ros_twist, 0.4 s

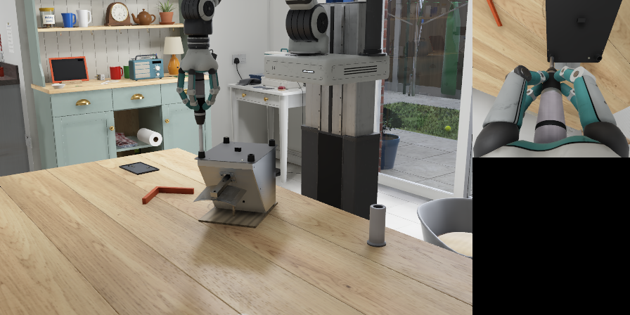R 579 159 339, 2 0 -100, 31 95 0, 25, tips 0 -20 146, 20 -6 146, 12 17 146, -12 17 146, -19 -6 146. Base. Camera 1339 1481 571, -54 -81 -24, -83 56 -2

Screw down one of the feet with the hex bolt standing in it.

twist: {linear: {x: 0.000, y: 0.000, z: 0.000}, angular: {x: 0.00, y: 0.00, z: 0.00}}
gripper: {position: 0.010}
thumb: {thumb_x: 0.000, thumb_y: 0.000, thumb_z: 0.000}
index: {index_x: 0.000, index_y: 0.000, index_z: 0.000}
middle: {middle_x: 0.000, middle_y: 0.000, middle_z: 0.000}
ring: {ring_x: 0.000, ring_y: 0.000, ring_z: 0.000}
little: {little_x: 0.000, little_y: 0.000, little_z: 0.000}
cmd_vel: {linear: {x: 0.000, y: 0.000}, angular: {z: 0.000}}
